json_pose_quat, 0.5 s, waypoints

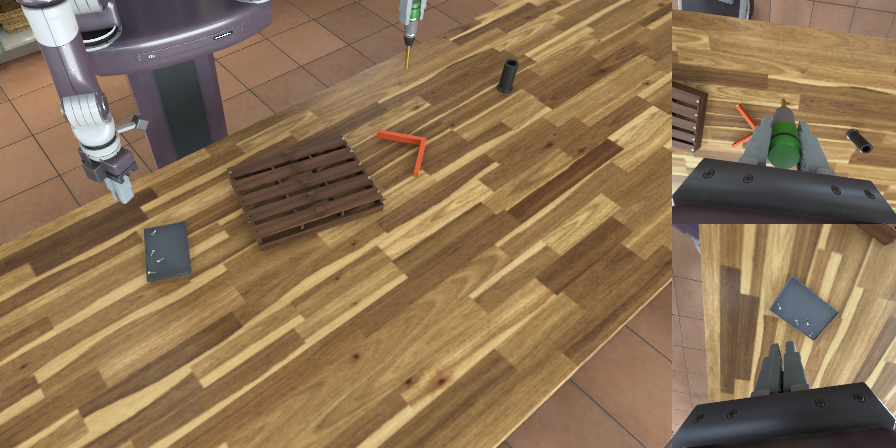R 370 -265 176, 1 1 -100, 87 50 1, 8. L 235 540 267, 0 -1 -100, -7 100 -1, 34. Base. Camera 1247 -292 1022, -54 33 -77, 51 86 1
{"right": {"position": [0.370, -0.265, 0.176], "rotation": [0.001, 0.501, 0.866, 0.004], "gripper": 0.008}, "left": {"position": [0.235, 0.540, 0.267], "rotation": [0.001, 0.033, -0.999, 0.003], "gripper": 0.034}, "base": [0.000, 0.000, 0.000]}

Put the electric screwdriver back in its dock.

{"right": {"gripper": 0.009}, "left": {"position": [0.228, 0.617, 0.271], "rotation": [0.003, 0.004, -1.000, -0.001], "gripper": 0.001}}
